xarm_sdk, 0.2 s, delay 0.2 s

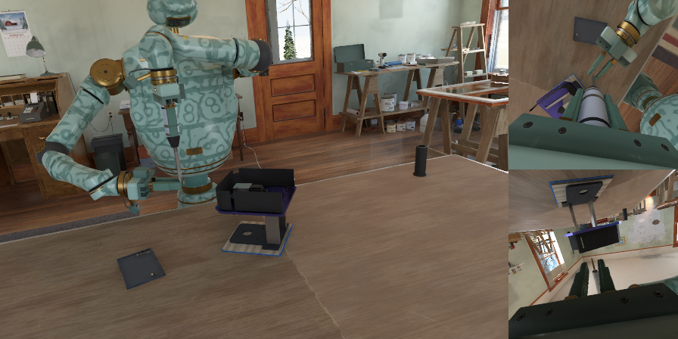R 461 -81 185, 25 96 -9, -97 26 0, 18. L 464 -72 336, 0 -1 -100, -98 -18 1, 36. Base. Camera 1404 -89 537, -91 22 -34, 27 96 -9
right.set_servo_cartesian([461.3, -81.4, 185.4, 179.1, 84.9, -105.7])
right.set_gripper_position(137)
left.set_servo_cartesian([464.0, -72.1, 336.3, 179.7, -0.7, -79.8])
left.set_gripper_position(277)
base.move(0.0, 0.0, 0.0)

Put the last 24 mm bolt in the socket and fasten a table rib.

right.set_servo_cartesian([455.2, -102.1, 189.6, 218.2, 81.1, -66.3])
left.set_servo_cartesian([465.8, -60.0, 364.1, 179.6, -0.7, -77.5])
left.set_gripper_position(204)
base.move(0.0, -0.1, 0.0)
